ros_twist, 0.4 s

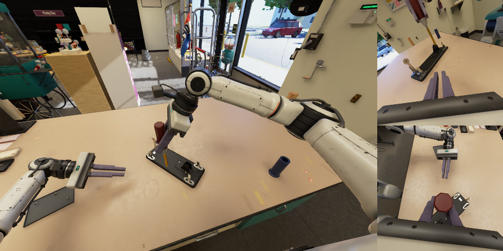R 469 5 231, 6 50 -87, 99 -11 1, 30. L 510 189 63, -6 -92 -39, -94 19 -29, 11. Base. Head -14 40. Camera 153 -21 571, 75 -19 -64, -25 -97 0

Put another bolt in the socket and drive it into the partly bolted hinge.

right_twist: {linear: {x: -0.073, y: -0.145, z: -0.055}, angular: {x: 0.01, y: -0.01, z: 0.25}}
right_gripper: {position: 0.000}
left_twist: {linear: {x: 0.000, y: 0.189, z: 0.002}, angular: {x: 0.76, y: -0.63, z: -0.46}}
left_gripper: {position: 0.011}
cmd_vel: {linear: {x: 0.000, y: 0.000}, angular: {z: 0.000}}
head: {pan: 0.00, tilt: 0.00}
